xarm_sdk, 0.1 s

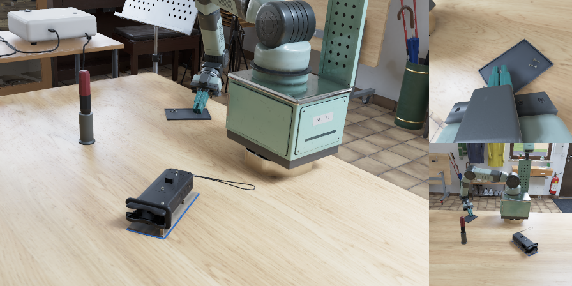R -27 -407 783, 68 44 -59, 55 -84 0, 6. Camera 1019 914 1405, -59 -70 -40, -78 63 6
arm.set_servo_cartesian([-27.1, -407.4, 782.9, -180.0, -54.0, 33.1])
arm.set_gripper_position(56)

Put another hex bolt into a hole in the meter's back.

arm.set_servo_cartesian([-26.2, -407.0, 788.4, -180.0, -54.0, 33.1])
arm.set_gripper_position(2)
